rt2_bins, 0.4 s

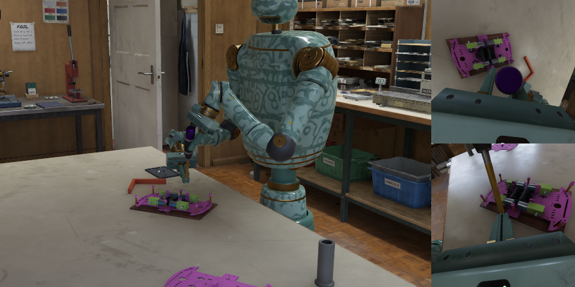R 400 -54 68, 22 84 -50, 97 -26 0, 2. L 426 22 216, 44 -26 -86, 19 -91 37, 32. Base. Camera 1201 1593 626, -48 -85 -23, -87 49 1

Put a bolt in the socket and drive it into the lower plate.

0 128 128 128 128 128 128 255 128 128 126 128 128 128 205 128 128 128
